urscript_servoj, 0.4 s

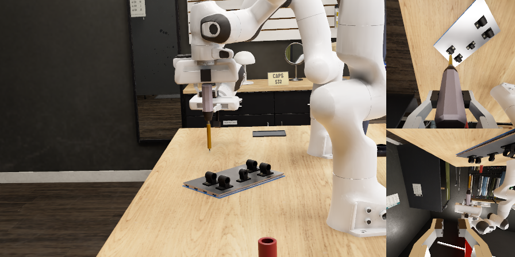R joints -21 16 -4 140 76 86 -156, 505 -356 186, 24 95 -18, -97 24 0, 22. L joints 55 -4 -17 126 0 57 -48, 470 42 314, 0 -2 -100, -100 -6 0, 33. Camera 285 1829 600, 13 -97 -22, -99 -12 -5
servoj([-0.3701, 0.2738, -0.0713, 2.4354, 1.3262, 1.4954, -2.7180]) # right
rq_move(186) # right
servoj([0.9625, -0.0765, -0.3019, 2.2062, -0.0070, 0.9939, -0.8453]) # left
rq_move(151) # left

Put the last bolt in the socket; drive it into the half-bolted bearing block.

servoj([-0.4292, 0.3254, -0.1219, 2.3552, 1.2377, 1.5652, -2.7079]) # right
servoj([0.9847, -0.1775, -0.3943, 2.4659, -0.0717, 0.8364, -0.6900]) # left
rq_move(183) # left
